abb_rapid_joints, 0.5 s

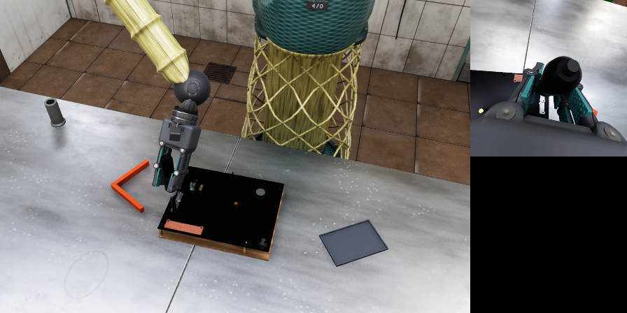R joints 126 45 25 123 40 52 -63, 735 -332 934, 62 -19 -76, -32 -95 -2, 29. Torso joints 696. Base. Camera 1410 -82 1762, -68 -9 -73, -13 99 0
MoveAbsJ [126.1,44.9,25.3,122.9,40.3,52.0,-62.9], vmax, fine, tool0;
g_MoveTo 29.0;
Set_torso [695.9];
Set_base [0.0,0.0,0.0];

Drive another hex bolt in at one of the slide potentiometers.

MoveAbsJ [125.9,45.0,25.4,122.8,40.0,51.9,-62.7], vmax, fine, tool0;
g_MoveTo 0.0;
